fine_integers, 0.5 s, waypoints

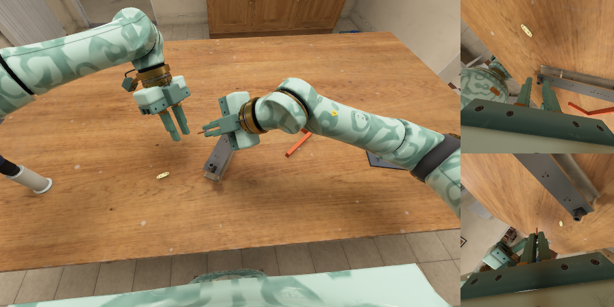R 474 18 153, 33 71 -63, -76 -19 -62, 6. L 481 91 142, -44 -22 -87, 75 -62 -22, 22. Base. Camera 171 -6 515, 54 -5 -84, -8 -100 0
47439,1846,15320,-19216,11682,1119,611,48139,9130,14243,-27094,-13728,7891,2202,0,0,0

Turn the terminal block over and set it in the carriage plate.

53444,-3101,13440,-18133,19421,2519,16,44606,14944,7458,-30457,-8384,2406,4989,5,9,-2
